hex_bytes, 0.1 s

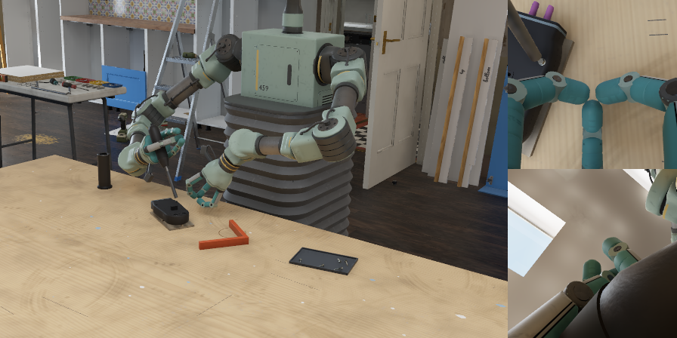R -210 467 1816, 60 -49 -64, 73 0 69, 25, tips 0 27 135, 14 12 155, -15 8 155. L -148 648 1823, -58 77 27, 28 -12 95, 8, tips 0 12 132, 10 -6 132, -11 -6 133. Base. Camera 689, 1 29 96, 100 -3 0

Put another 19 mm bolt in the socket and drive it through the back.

7CD802808800800800CA0800800800800800800800800800800800800800800800F1C800800800800800800800800800800800800
